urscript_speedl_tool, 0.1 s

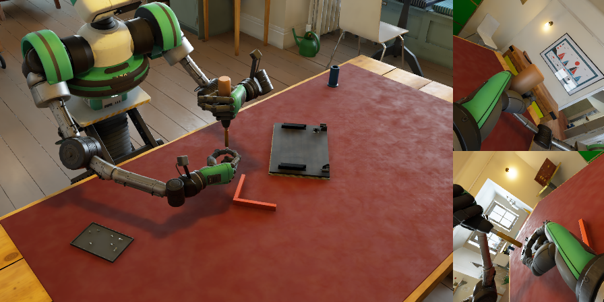R 6 810 1151, 24 -9 97, 97 2 -24, 0, tips 18 38 106, 19 51 108, 7 44 70, -10 41 62, -22 40 56. L -68 628 1127, -98 0 -18, -18 -1 98, 0, tips 14 -46 121, 23 -44 124, 5 -46 123, -9 -34 66, -21 -35 66. Base. Camera 1720, 0 58 82, 100 0 0

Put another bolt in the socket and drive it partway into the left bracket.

speedl(in_tool([0.000, 0.000, 0.000, 0.00, 0.00, 0.00]), a=5) # right
rq_move(255) # right
set_thumb([0.000, 0.000, 0.000]) # right
set_index([0.000, 0.000, 0.000]) # right
set_middle([0.000, 0.000, 0.000]) # right
set_ring([0.000, 0.000, 0.000]) # right
set_little([0.000, 0.000, 0.000]) # right
speedl(in_tool([0.000, 0.000, 0.000, 0.00, 0.00, 0.00]), a=5) # left
rq_move(255) # left
set_thumb([0.000, 0.000, 0.000]) # left
set_index([0.000, 0.000, 0.000]) # left
set_middle([0.000, 0.000, 0.000]) # left
set_ring([0.000, 0.000, 0.000]) # left
set_little([0.000, 0.000, 0.000]) # left
set_base([0.000, 0.000, 0.00])
